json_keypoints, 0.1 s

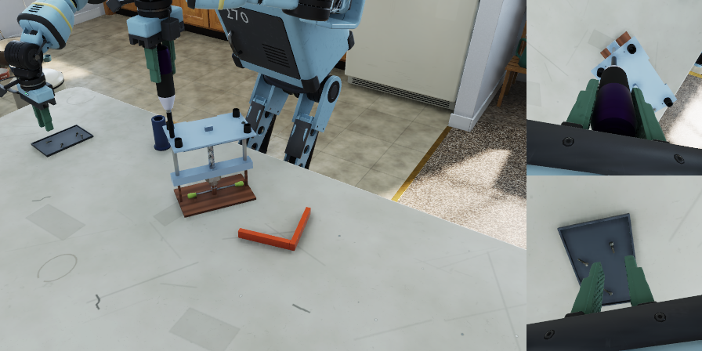R 644 -311 61, 0 0 -100, 0 -100 0, 26. L 585 198 345, 0 -1 -100, -98 -20 0, 37. Base. Camera 1160 980 762, -61 -54 -58, -66 75 -1
{"right": {"points": [644.4, -310.7, 180.6, 643.7, -287.6, 60.7, 644.0, -333.5, 60.6]}, "left": {"points": [584.8, 198.2, 464.8, 557.1, 191.9, 344.7, 612.9, 203.2, 344.8]}, "base": [0.0, 0.0, 0.000]}

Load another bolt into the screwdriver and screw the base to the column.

{"right": {"points": [644.8, -310.6, 180.3, 644.1, -287.5, 60.3, 644.3, -333.4, 60.3]}, "left": {"points": [585.4, 198.4, 459.8, 574.9, 195.6, 339.8, 595.2, 199.6, 339.7]}, "base": [0.0, -0.1, 0.000]}
